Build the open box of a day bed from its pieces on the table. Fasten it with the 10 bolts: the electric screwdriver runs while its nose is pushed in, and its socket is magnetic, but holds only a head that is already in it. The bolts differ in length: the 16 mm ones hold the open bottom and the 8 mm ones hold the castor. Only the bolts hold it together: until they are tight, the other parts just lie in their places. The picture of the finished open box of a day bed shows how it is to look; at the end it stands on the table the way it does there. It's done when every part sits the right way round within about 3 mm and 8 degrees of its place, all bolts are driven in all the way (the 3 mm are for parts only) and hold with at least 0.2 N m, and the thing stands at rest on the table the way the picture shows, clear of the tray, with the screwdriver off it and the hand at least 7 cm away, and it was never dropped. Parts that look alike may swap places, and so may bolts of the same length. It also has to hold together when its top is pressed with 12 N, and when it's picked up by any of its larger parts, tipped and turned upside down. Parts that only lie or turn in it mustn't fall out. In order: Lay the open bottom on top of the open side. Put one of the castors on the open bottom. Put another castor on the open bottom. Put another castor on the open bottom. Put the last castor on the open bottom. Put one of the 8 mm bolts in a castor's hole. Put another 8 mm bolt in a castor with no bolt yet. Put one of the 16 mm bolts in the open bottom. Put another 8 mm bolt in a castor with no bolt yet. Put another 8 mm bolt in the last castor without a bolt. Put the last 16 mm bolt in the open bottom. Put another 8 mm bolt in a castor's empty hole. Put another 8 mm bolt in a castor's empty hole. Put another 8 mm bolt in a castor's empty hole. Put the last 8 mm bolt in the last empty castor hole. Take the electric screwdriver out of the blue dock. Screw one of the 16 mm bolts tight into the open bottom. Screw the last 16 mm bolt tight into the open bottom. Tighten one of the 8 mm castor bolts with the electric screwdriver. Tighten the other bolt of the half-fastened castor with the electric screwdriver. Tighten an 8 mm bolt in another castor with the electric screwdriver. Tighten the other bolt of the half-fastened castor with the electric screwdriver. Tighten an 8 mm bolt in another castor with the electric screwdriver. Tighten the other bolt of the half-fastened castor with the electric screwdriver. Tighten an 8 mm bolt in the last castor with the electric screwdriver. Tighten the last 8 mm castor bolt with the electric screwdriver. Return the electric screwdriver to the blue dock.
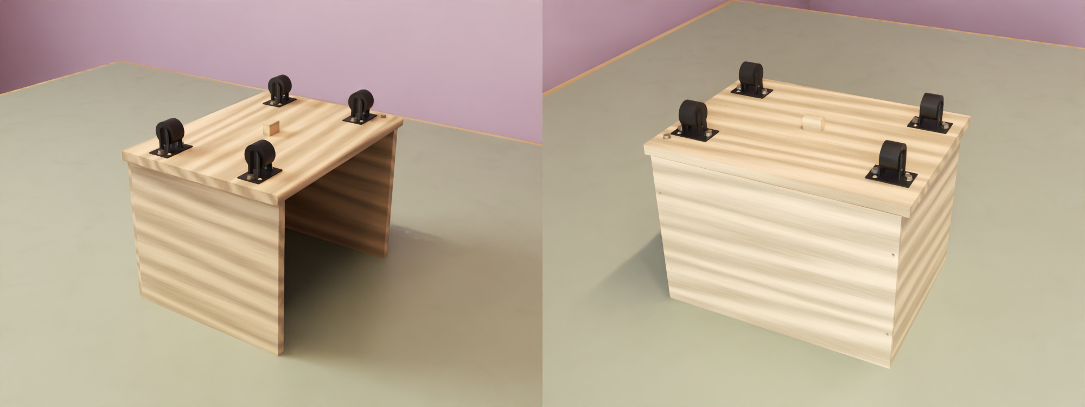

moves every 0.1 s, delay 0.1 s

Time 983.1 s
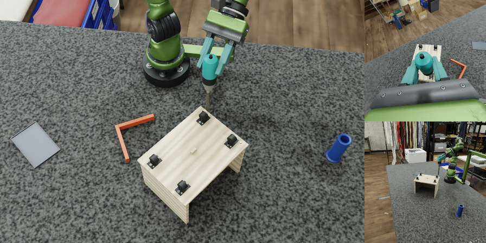C558 R514682400463559428411501546037e477646493

hold
hold
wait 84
R500501501499500500500
R500504505497500500500
R501507509494500501500
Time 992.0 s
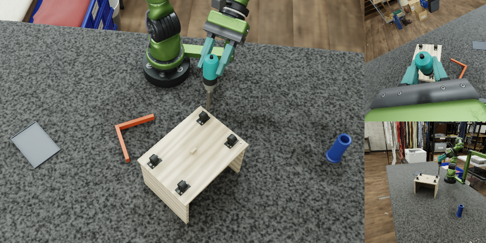C558 R514682400463559428411501546037e477646493

R501509512492500501500
R501510513492500501500
R500510511494501500500
R500509508495501500500
R500506503
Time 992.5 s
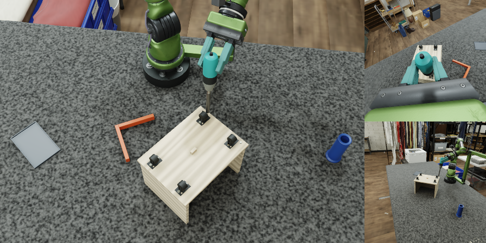C558 R514688406462549421412506546037e475647497

R500503500
hold
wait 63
R500500500
R499501500
R499502500
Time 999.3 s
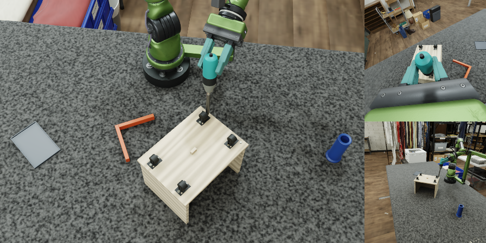C558 R514689407462548421412507546037e475647497

R499502500
R500502500
R500502500
R500502500
hold
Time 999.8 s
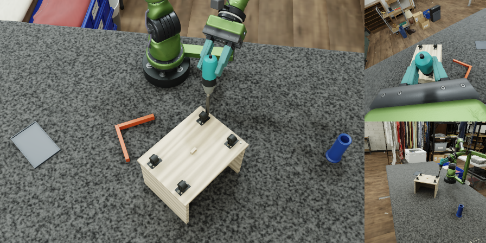C558 R514690407462548421412507546037e475647497

hold
hold
hold
hold
hold
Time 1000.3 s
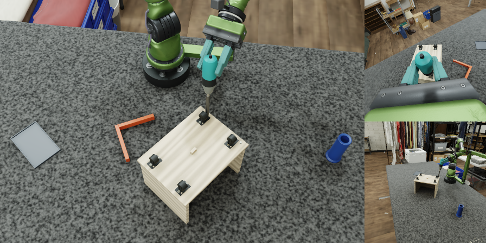C558 R514690407462547420412507546037e475647497

hold
hold
hold
hold
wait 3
R500500499
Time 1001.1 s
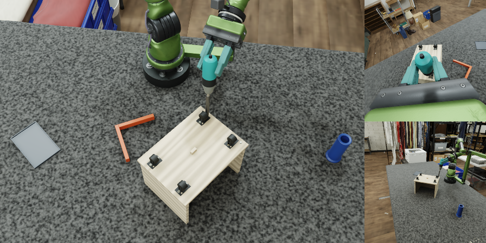C558 R514690407462547420412507546037e475647497

R499499499
R499498500
R500497500
hold
R500498498501500500500
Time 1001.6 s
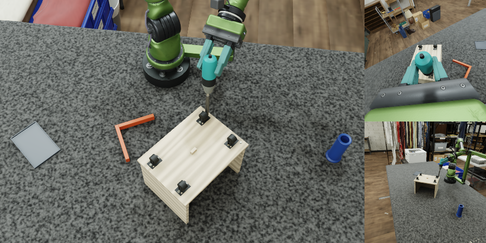C558 R514690406462548421412506546037e475647497

R499499494503500500500
R499499490505499500500
R500499489506499499500
R499499489506500499500
R499500491506500500500
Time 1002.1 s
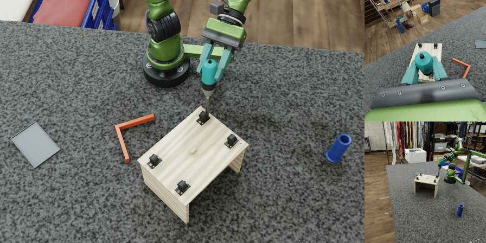C558 R514690402463555425411503546037e476646495

R499500493504500500500
R500502496
R500503499500500500500
R500505500
R499506500
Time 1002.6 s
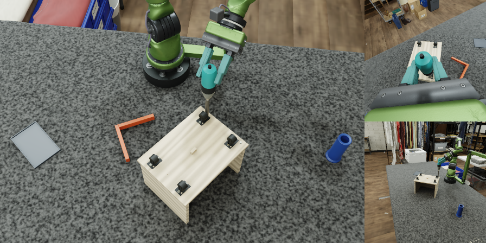C558 R513690400463559428411501546037e478646492

R500506500
hold
R500505500
hold
hold
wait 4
